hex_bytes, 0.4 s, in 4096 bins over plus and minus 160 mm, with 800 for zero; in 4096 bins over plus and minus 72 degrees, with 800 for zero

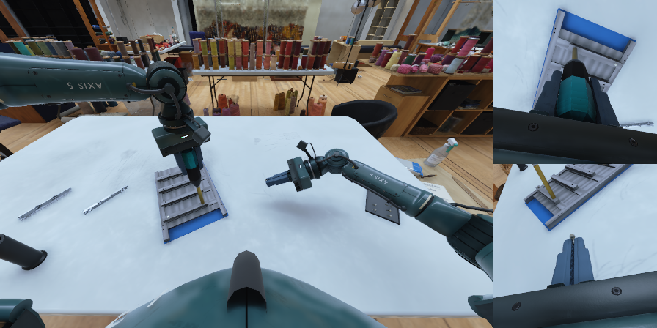R 78 409 366, -91 42 -1, 5 13 99, 2. L -145 298 321, 0 100 0, -82 0 -57, 33. Base. Head 0 42. Camera 492, 0 67 74, 100 0 0

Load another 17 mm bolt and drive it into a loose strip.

9C97CFBD081D98F747FFC800800800800800800FF6800800800800800
